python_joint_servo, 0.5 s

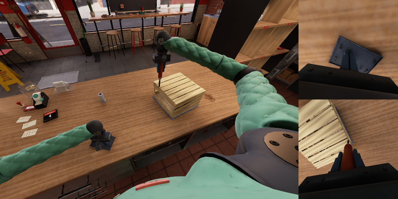R joints 66 56 -58 106 -100 104 -130, 755 -361 1101, 0 0 -100, 9 100 0, 31. L joints 48 48 -83 124 53 -85 56, 520 143 775, 0 0 -100, 34 94 0, 2. Torso joints 762. Base. Head -21 46. Camera 137 -31 1522, 64 -25 -72, -36 -93 0
right.servo_j([1.156, 0.986, -1.021, 1.852, -1.744, 1.817, -2.271])
right.gripper.move(0.031)
left.servo_j([0.837, 0.833, -1.453, 2.157, 0.917, -1.478, 0.980])
left.gripper.move(0.002)
torso.move(0.762)
base.move(0.000, 0.000, 0.000)
head.move(-0.371, 0.802)

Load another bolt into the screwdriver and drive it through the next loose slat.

right.servo_j([1.156, 0.989, -1.017, 1.854, -1.738, 1.817, -2.270])
right.gripper.move(0.021)
left.gripper.move(0.000)
